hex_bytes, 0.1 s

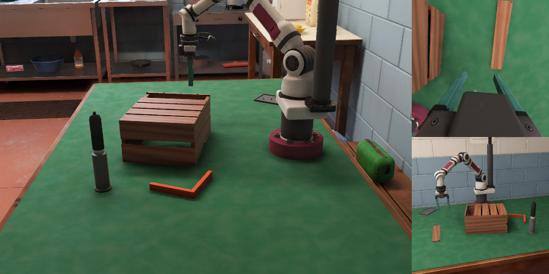R -65 477 1703, 0 100 -1, 0 1 100, 64. Camera 1376, -1 39 92, 100 2 0

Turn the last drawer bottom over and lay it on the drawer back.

7CF8C98CD7F47FF7EC341
